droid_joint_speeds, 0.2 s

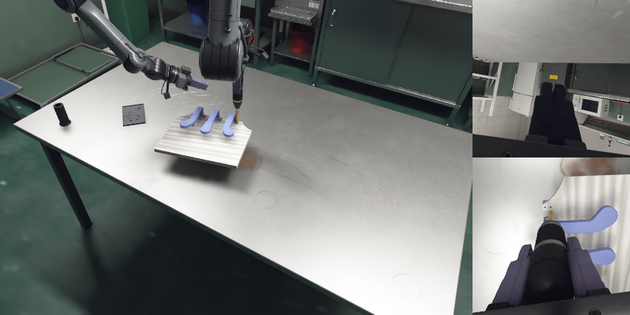R joints -29 7 -18 113 16 -83 -103, 239 -177 249, -1 2 -100, -97 -26 0, 36. L joints 14 25 -92 67 26 7 37, 325 5 164, 54 -70 -47, 79 61 0, 2. Torso joints 759. Base. Camera -762 -586 900, 68 28 -68, 39 -92 1

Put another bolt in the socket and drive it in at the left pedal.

[0.00, 0.00, 0.00, 0.00, 0.00, 0.00, 0.00, 1.00, 0.00, 0.00, 0.00, 0.00, 0.00, 0.00, 0.00, 1.00, 0.000, 0.000, 0.000, 0.00]
